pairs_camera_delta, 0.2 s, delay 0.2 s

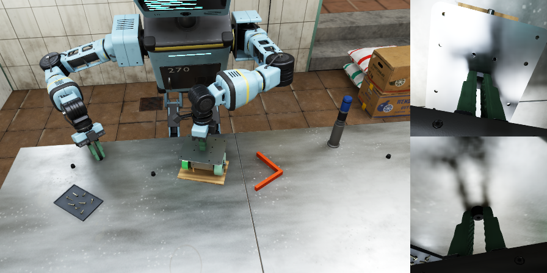R -419 77 1313, 32 87 38, 72 -48 50, 14. L -7 34 1177, 2 73 68, 22 -67 71, 7. Base. Camera 948, -3 -74 -67

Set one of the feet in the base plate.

R: position x=+0 y=+0 z=+0 rotation rx=+0.0 ry=+0.0 rz=+0.1 grip=-14 | L: position x=+0 y=+0 z=+0 grip=+17
